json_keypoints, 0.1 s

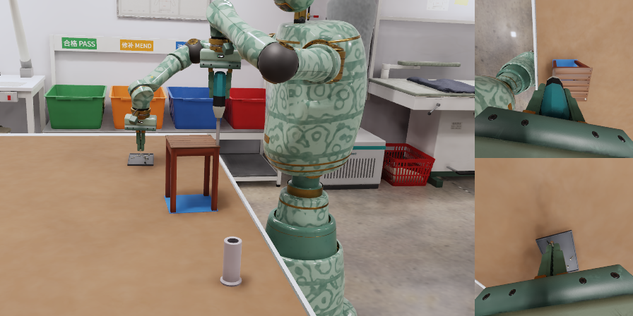R 563 -234 73, 0 -11 -99, 99 -10 1, 2. L 360 211 350, 0 -1 -100, 98 -19 0, 34. Base. Camera 620 1620 588, -21 -94 -28, -98 21 5
{"right": {"points": [562.6, -220.5, 191.9, 552.0, -232.8, 72.5, 573.6, -235.1, 72.8]}, "left": {"points": [360.0, 212.3, 470.4, 386.0, 206.0, 350.3, 333.0, 216.3, 350.4]}, "base": [0.0, 0.0, 0.000]}

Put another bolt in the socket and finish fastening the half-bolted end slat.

{"right": {"points": [549.6, -200.1, 223.2, 541.9, -195.0, 103.1, 562.0, -197.3, 103.4]}, "left": {"points": [359.9, 212.6, 468.7, 369.4, 209.8, 348.7, 349.8, 213.6, 348.7]}, "base": [0.0, -0.1, 0.000]}
